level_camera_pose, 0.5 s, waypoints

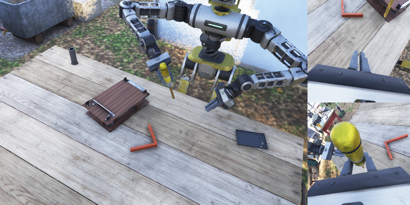R 104 666 832, 47 56 -68, -88 34 -33, 33. L 311 784 778, -63 77 -5, -1 5 100, 7. Base. Camera 921, 4 70 71, 100 -6 0
R526667458547556432412534467033 L578696444437577495499505600007 B500500500

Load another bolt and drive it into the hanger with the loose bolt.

R506665478555561444424509435024 L607702438459591497512508599009
